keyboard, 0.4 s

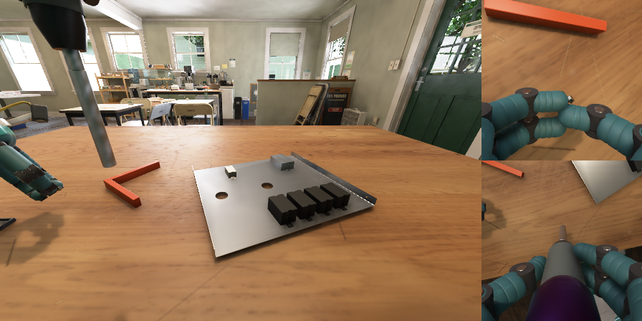R -128 -68 150, 0 100 1, 98 0 -18, 20, tips 0 -20 145, 12 18 146, -12 17 147. L -306 166 235, 46 89 6, 77 -36 -53, 0, tips 0 6 128, 12 -4 130, -12 -3 130. Base. Head 0 24. Camera 220, 0 41 91, 100 0 0

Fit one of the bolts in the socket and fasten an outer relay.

R> x15 L> d32 r5 w6 i1 e1 l8
